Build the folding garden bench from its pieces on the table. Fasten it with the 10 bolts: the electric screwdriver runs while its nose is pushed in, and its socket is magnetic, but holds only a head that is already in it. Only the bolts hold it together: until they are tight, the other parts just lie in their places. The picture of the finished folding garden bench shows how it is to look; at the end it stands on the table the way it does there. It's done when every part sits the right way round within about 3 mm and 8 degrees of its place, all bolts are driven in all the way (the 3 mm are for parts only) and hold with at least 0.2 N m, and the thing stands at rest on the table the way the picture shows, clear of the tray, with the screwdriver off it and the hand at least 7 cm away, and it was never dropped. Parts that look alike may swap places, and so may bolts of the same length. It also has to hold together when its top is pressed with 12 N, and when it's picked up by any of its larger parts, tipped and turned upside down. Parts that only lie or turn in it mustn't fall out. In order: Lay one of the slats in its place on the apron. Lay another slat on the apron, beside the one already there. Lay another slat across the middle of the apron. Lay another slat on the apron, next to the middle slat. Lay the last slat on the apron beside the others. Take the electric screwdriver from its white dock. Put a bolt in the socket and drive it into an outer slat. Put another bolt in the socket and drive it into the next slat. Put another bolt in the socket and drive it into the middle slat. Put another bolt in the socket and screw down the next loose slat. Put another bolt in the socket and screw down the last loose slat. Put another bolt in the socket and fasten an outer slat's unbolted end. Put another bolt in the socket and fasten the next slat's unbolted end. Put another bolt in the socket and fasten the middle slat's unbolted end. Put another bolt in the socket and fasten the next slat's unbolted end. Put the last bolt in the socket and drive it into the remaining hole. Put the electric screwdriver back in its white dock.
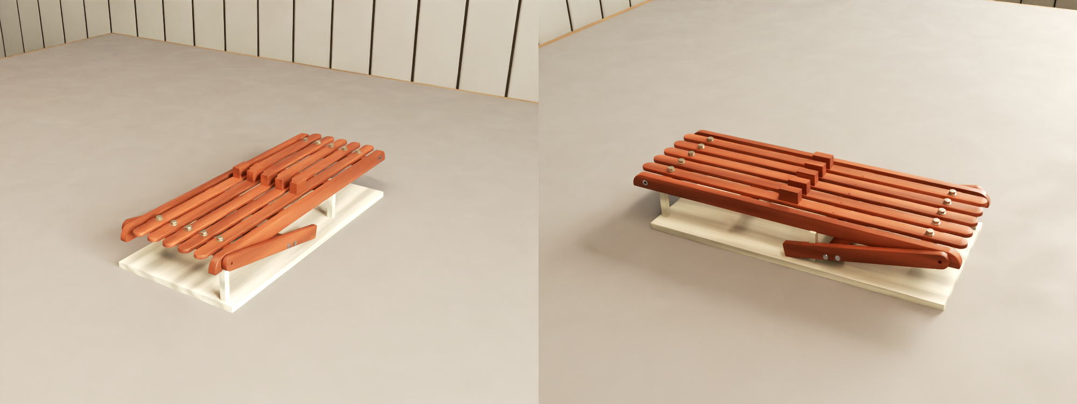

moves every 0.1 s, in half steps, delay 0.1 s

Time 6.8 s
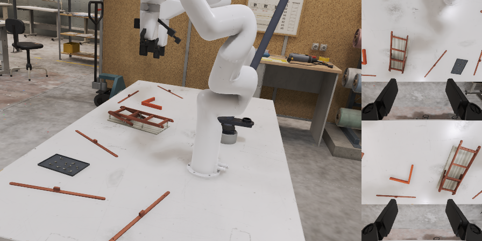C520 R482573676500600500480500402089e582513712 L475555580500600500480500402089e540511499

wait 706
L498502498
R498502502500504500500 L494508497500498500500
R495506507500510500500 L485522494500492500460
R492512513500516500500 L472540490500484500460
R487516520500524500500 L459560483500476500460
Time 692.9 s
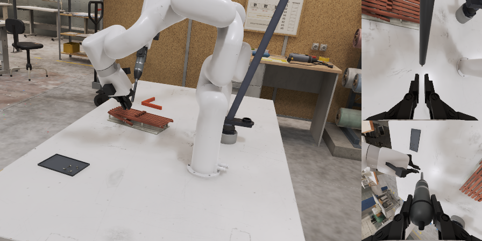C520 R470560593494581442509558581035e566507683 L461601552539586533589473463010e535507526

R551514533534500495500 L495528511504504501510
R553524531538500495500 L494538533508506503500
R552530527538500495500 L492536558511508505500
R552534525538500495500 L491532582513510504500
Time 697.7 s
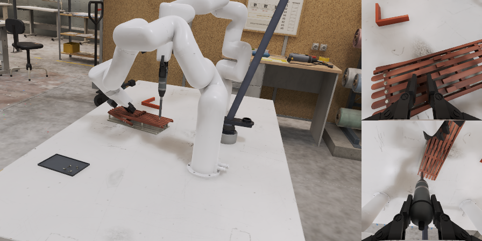C520 R492579606500600499511501599035e567507681 L455632630548571552573500432020e490528540

hold
hold
hold
hold
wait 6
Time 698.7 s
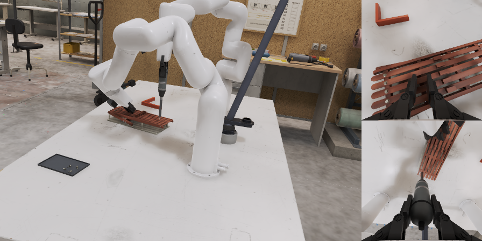C520 R492579606500600499511501599035e567507681 L455632630548571552573500432020e490528540

hold
hold
hold
hold
L503512495
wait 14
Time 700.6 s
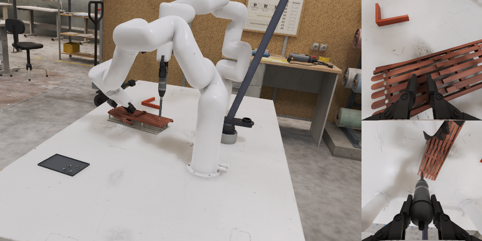C520 R492579606500600499511501599035e567507681 L455632630549571552573500431020e490528540

hold
hold
hold
hold
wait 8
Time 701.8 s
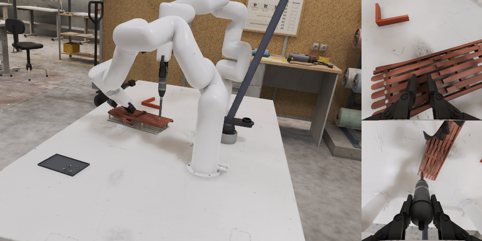C520 R492579606500600499511501599035e567507681 L455632630549571552573500431020e490528540

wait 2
R500504500
R500512500
R500518500
R500516500
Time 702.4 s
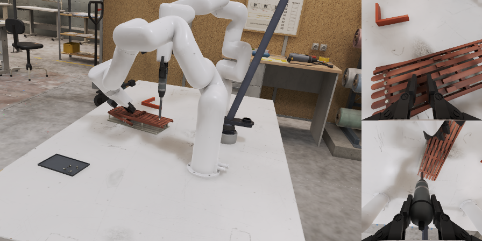C520 R492581606500600499511501599035e567507681 L455632630549571552573500431020e490528540

R500512500
R500508500
R500504500
R500504500
